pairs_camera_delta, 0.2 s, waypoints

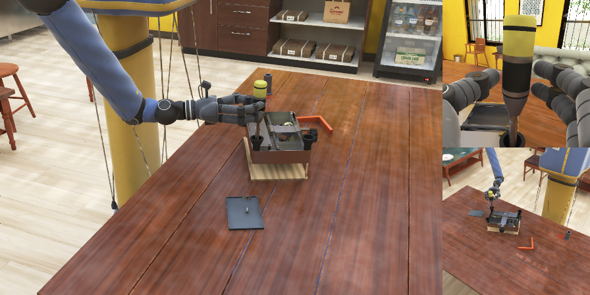R 101 -123 1257, 100 -7 3, 6 50 -87, 42, tips 0 -33 177, 15 31 178, -15 31 178. Base. Camera 757, 1 -87 -48

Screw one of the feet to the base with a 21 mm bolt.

position x=+2 y=+0 z=+1 rotation rx=-0.4 ry=-1.2 rz=+2.2 thumb thumb_x=+0 thumb_y=+0 thumb_z=+0 index index_x=+0 index_y=+0 index_z=+0 middle middle_x=+0 middle_y=+0 middle_z=+0 | base forward=+0 left=+0 turn_left=+0.0
